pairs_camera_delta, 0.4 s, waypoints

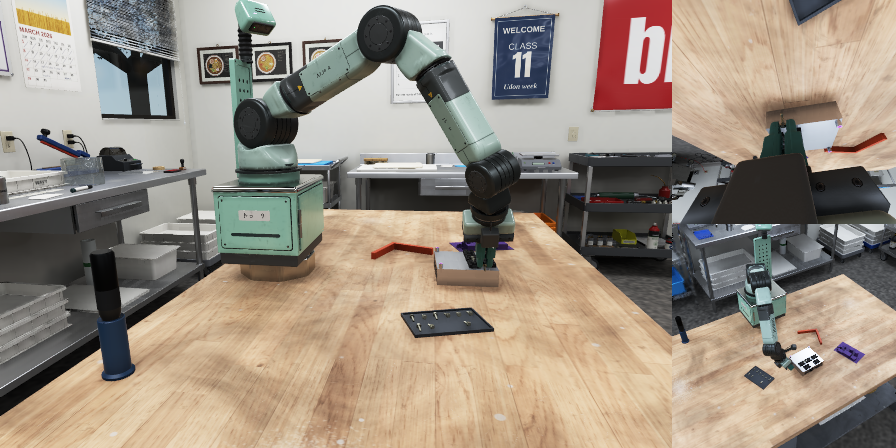R 319 76 953, 15 75 64, -98 3 20, 8. Camera 372, -2 -98 -22

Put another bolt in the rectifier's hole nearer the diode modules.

position x=+37 y=-26 z=+82 rotation rx=+19.6 ry=+6.5 rz=-1.4 grip=-8
